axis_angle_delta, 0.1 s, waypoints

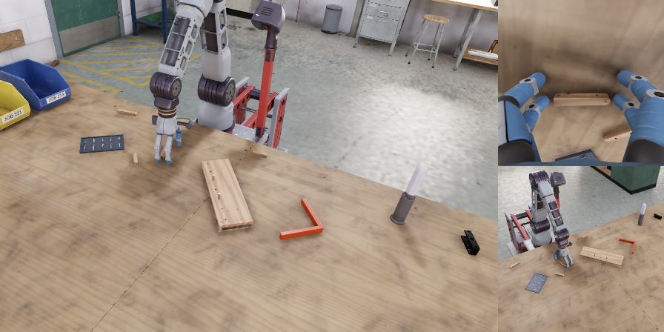R 686 13 14, 0 0 -100, 96 29 0, 96, tips 18 -55 147, 18 57 146, -18 56 146, -18 -57 147. Base. Camera 1561 660 764, -75 -29 -59, -42 90 9

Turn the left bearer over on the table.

rotation: 0.08 0.02 -1.00 0.5; gripper: 7.2; thumb: 0.0 1.1 -0.1; index: 0.0 -1.5 0.0; middle: 0.0 -1.3 0.0; ring: 0.0 1.4 0.0
base: 0.0 0.0 0.0
